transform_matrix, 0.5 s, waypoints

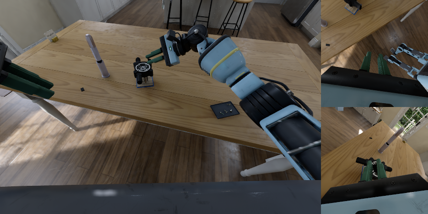R 684 37 941, 11 89 -45, 72 24 65, 14. L 404 256 1049, 21 -37 -91, -87 -50 0, 20. Base. Head -1 54. Camera 205 -1 1246, 59 -1 -81, -2 -100 0
right matrix: -0.683 0.722 0.110 0.684 0.394 0.238 0.888 0.037 0.614 0.650 -0.447 0.941; gripper: 0.014
left matrix: 0.452 -0.866 0.212 0.404 -0.785 -0.499 -0.366 0.256 0.423 -0.001 -0.906 1.049; gripper: 0.020
base: 0.000 0.000 0.000
head: -0.018 0.943

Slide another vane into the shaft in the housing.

right matrix: -0.431 0.848 0.307 0.710 0.322 -0.173 0.931 0.062 0.843 0.500 -0.199 0.951; gripper: 0.009
left matrix: 0.452 -0.866 0.212 0.404 -0.785 -0.499 -0.366 0.255 0.423 -0.001 -0.906 1.048
base: -0.001 -0.001 0.001
